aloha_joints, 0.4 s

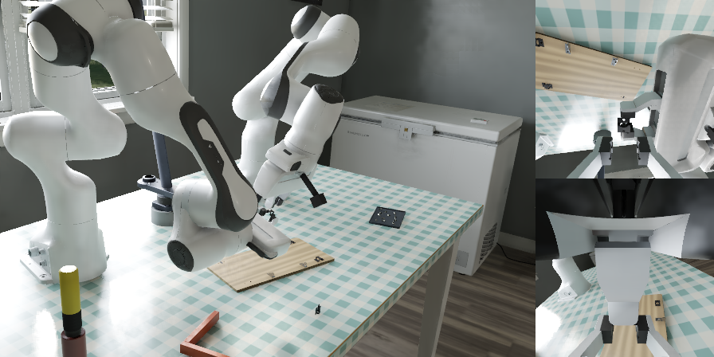R joints -36 27 44 146 91 71 -147, 433 -98 166, 1 100 -1, 94 -1 -35, 23. L joints -12 40 64 109 -18 61 -121, 446 -86 204, -35 -12 -93, 4 -99 12, 25. Camera 1085 -1031 635, -55 78 -31, 81 59 5
[-0.208, 0.703, 1.113, 1.905, -0.314, 1.063, -2.106, 0.31, -0.628, 0.468, 0.768, 2.555, 1.581, 1.239, -2.566, 0.28]

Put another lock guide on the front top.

[-0.187, 0.717, 1.094, 1.910, -0.325, 1.057, -2.096, 0.31, -0.628, 0.468, 0.768, 2.555, 1.581, 1.239, -2.566, 0.22]
